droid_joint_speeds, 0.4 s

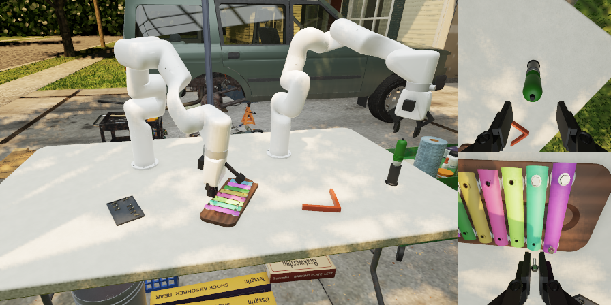R joints 25 22 10 114 -4 54 -24, 461 -57 835, -14 -9 -99, 87 -49 -8, 11. L joints -99 15 59 105 -14 68 85, 425 694 999, 0 0 -100, 87 50 0, 60. Camera 1308 -144 1360, -90 16 -41, 17 99 0

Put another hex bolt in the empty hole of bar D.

[0.17, 0.16, -0.05, -0.17, -0.19, 0.11, 0.31, 1.00, 0.00, 0.00, 0.00, 0.00, 0.00, 0.00, 0.00, 0.33]
